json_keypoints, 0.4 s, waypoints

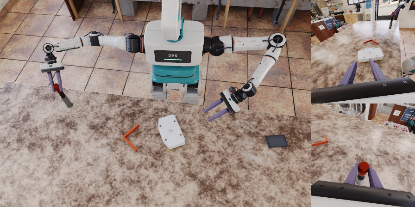R 271 -729 965, 70 17 -70, 23 -97 -1, 34. L 392 214 964, 35 -77 -53, -91 -42 0, 49. Base. Camera 1091 85 2176, -53 -12 -84, -11 99 -7
{"right": {"points": [187.3, -749.6, 1048.7, 264.7, -702.8, 965.4, 277.2, -755.6, 964.9]}, "left": {"points": [349.9, 306.3, 1028.3, 361.1, 199.4, 964.6, 423.9, 228.6, 964.3]}, "base": [0.0, 0.0, 0.000]}

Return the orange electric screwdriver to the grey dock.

{"right": {"points": [187.3, -748.7, 1048.4, 261.5, -688.2, 965.2, 280.3, -768.2, 964.4]}, "left": {"points": [349.6, 306.8, 1028.2, 360.9, 199.8, 964.6, 423.7, 229.1, 964.2]}}
